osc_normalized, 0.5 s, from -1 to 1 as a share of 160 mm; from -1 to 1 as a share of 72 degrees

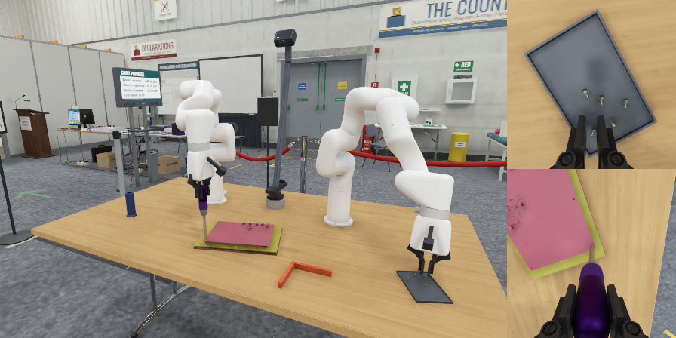R 515 -73 222, -2 2 -100, 100 -7 -2, 31. L 403 660 45, 26 -4 -97, -13 -99 0, 11. Camera 1371 569 547, -87 -44 -23, -45 89 -1

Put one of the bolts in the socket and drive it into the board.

[0.001, 0.000, -0.009, 0.000, 0.000, 0.000, 1.00, 0.000, 0.000, 0.000, 0.000, 0.000, 0.000, 0.75]
